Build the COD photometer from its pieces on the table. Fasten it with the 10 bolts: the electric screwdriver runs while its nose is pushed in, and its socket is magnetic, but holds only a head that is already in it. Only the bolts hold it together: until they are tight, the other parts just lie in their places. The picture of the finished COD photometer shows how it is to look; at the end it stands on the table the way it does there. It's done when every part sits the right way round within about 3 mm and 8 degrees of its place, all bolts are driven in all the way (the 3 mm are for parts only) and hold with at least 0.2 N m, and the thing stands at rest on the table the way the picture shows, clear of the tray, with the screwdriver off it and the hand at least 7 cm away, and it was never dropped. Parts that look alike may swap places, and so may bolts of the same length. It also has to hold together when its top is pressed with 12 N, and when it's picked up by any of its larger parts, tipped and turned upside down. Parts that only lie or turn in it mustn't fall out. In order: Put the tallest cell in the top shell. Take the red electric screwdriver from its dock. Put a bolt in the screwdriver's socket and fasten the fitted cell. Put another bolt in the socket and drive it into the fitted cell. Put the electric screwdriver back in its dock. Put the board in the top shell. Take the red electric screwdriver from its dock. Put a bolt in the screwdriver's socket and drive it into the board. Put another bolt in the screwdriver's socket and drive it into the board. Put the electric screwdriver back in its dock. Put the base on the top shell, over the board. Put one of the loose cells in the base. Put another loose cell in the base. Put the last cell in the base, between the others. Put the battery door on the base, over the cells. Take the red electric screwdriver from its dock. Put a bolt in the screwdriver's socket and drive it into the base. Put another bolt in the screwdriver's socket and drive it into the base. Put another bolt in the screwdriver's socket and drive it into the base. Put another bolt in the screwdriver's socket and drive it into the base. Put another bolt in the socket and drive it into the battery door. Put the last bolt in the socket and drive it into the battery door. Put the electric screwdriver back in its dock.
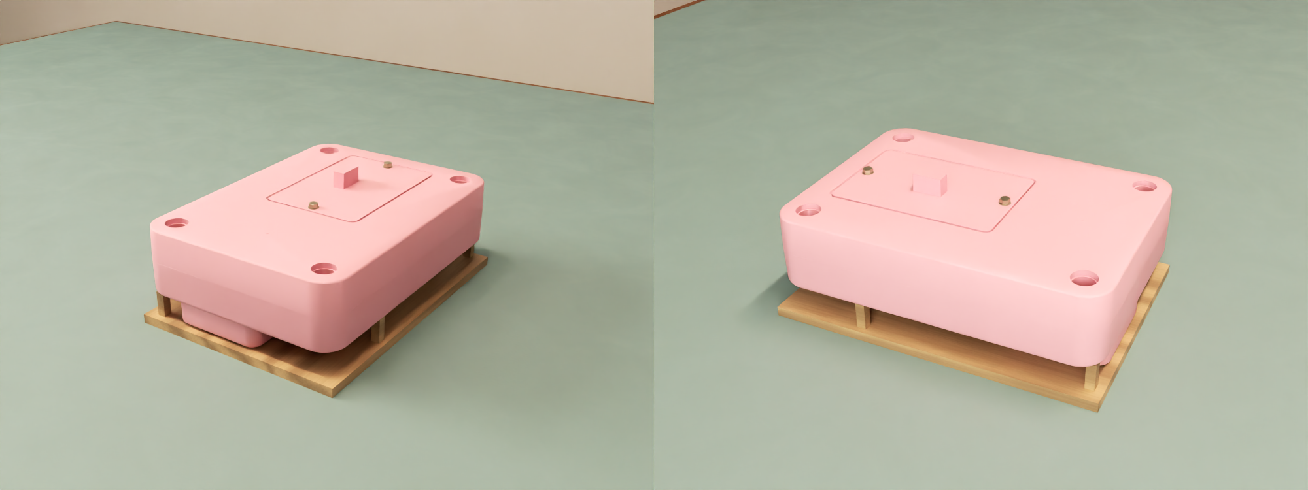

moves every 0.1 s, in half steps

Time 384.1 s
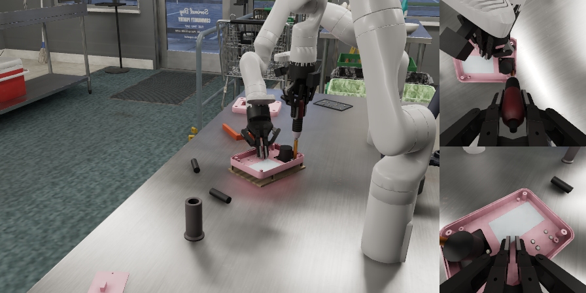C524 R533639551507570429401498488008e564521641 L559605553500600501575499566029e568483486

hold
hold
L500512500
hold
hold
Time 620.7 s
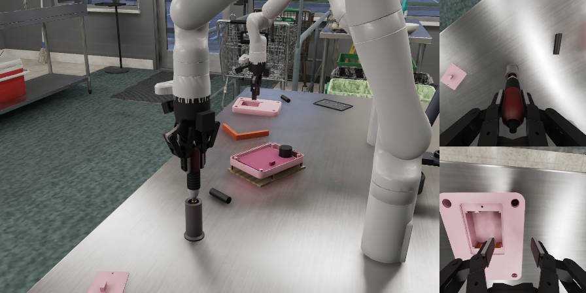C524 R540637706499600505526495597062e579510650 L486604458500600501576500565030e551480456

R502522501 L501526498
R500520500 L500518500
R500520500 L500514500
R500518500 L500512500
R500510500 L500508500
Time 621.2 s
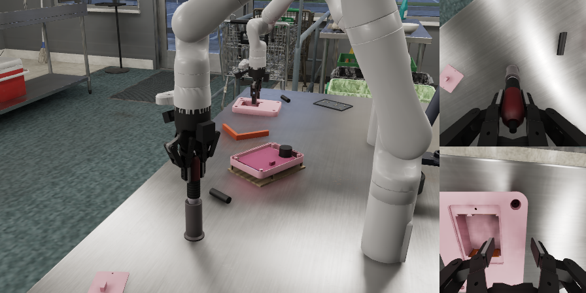C524 R540642706499600505526495597062e577513652 L486609458499600501576500565030e549481456

hold
hold
hold
R499500502500500500469
hold
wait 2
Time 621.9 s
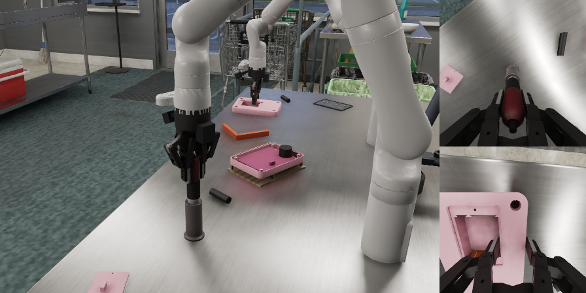C524 R540642706499600505526495597039e577513652 L486609458499600501576500565030e549481456

hold
hold
hold
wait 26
R501490498 L501500498498498499526
R501474498
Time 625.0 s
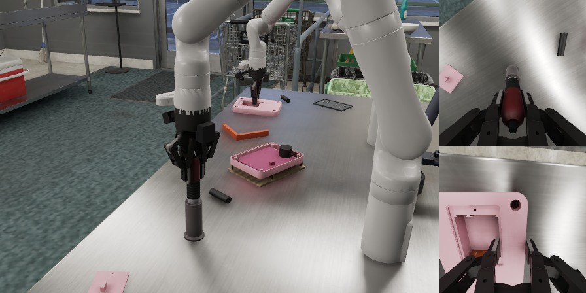C524 R540642706499600505526495597039e577513652 L486609458499600501575500566030e549481456

R499456502 L501492498
R497444503 L500474500
R500450490499498502500 L499452502
R500454472499494502500 L499436502
R502468443498490499500 L500440500
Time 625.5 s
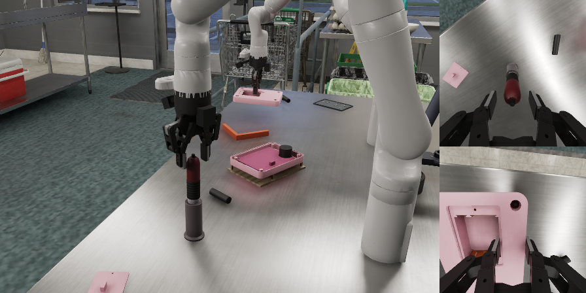C524 R540630702498600505523496597039e582506648 L486599458499600501575500566056e553479455

R503478417500486497500 L498452499
R502482402498484499500 L500474500
R502482396498482499500
R505482396498482499500e515462437
R503484394498482499500
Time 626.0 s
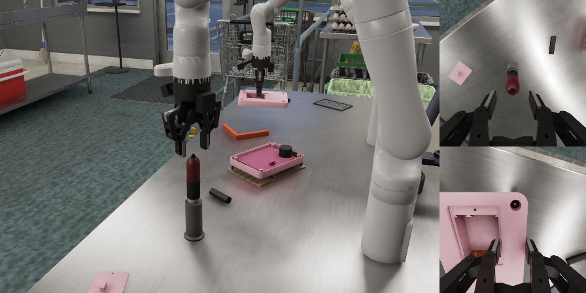C524 R541625676498600505508496600039e586495633 L486594458499600501575500566056e556478454

R505488396498482499500
R503488394497482497500 L500500500
R503488394497482497500
R503490397498482499500
R505492396498482499500
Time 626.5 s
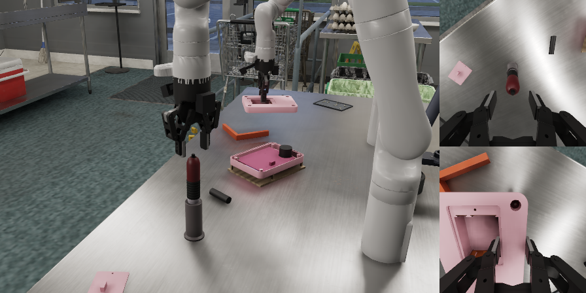C524 R542623648499600503491497600039e591488619 L486594458499600501575500566056e556478454

R505492396498482499500
R503492394498480499500
R503496394498480499500
R505496396498482499500
R506496397497482497500
